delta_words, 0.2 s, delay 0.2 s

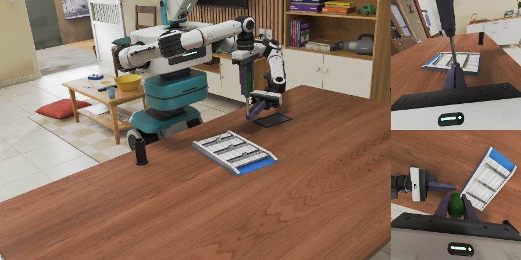R 168 522 1616, 1 100 0, -62 0 -79, 35. L 175 638 1626, -60 24 -77, -79 0 62, 2. Base. Camera 722, -3 39 92, 100 7 0

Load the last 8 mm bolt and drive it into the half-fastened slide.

R down 2 tipaway 0 close 35 L up 3 tipnear 1 close 2 B500500500
